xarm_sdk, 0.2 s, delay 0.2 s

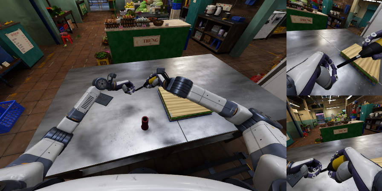R 558 -30 225, 26 68 -69, 96 -23 13, 27, tips 15 24 124, 24 66 125, 5 66 125, -10 43 56, -22 42 51. L 584 60 124, -25 -73 -64, -96 29 5, 0, tips 18 -40 106, 19 -53 107, 7 -44 64, -10 -42 58, -22 -41 52. Base. Head 0 48. Camera 129 0 596, 67 0 -74, 0 -100 0
right.set_servo_cartesian([557.6, -30.2, 225.2, 169.2, -45.3, 84.3])
right.set_gripper_position(236)
right.move_thumb(15.0, 24.2, 124.2)
right.move_index(24.3, 65.7, 125.4)
right.move_middle(5.3, 66.2, 125.3)
right.move_ring(-10.1, 43.3, 55.8)
right.move_little(-21.6, 41.7, 51.1)
left.set_servo_cartesian([584.3, 60.0, 124.4, 175.6, -50.4, -103.3])
left.set_gripper_position(0)
left.move_thumb(17.9, -40.4, 106.2)
left.move_index(19.2, -52.9, 107.5)
left.move_middle(6.7, -44.3, 64.3)
left.move_ring(-10.0, -42.0, 57.5)
left.move_little(-21.6, -41.2, 52.2)
base.move(0.0, 0.0, 0.0)
head.move(0.0, 47.9)

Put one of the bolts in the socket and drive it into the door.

right.set_servo_cartesian([557.2, -30.4, 226.3, 169.2, -45.3, 84.3])
right.set_gripper_position(104)
right.move_thumb(18.6, 53.3, 114.2)
right.move_index(21.2, 51.7, 120.4)
right.move_middle(5.4, 54.3, 120.5)
right.move_ring(-10.2, 43.6, 55.6)
right.move_little(-20.9, 40.8, 51.8)
left.set_servo_cartesian([590.3, 54.9, 126.2, 175.6, -50.4, -103.4])
left.set_gripper_position(5)
left.move_thumb(18.0, -44.4, 103.6)
left.move_index(19.9, -49.6, 105.7)
left.move_middle(6.7, -44.4, 64.8)
left.move_ring(-10.4, -41.5, 58.0)
left.move_little(-21.1, -40.3, 52.9)
base.move(0.1, -0.2, 0.0)
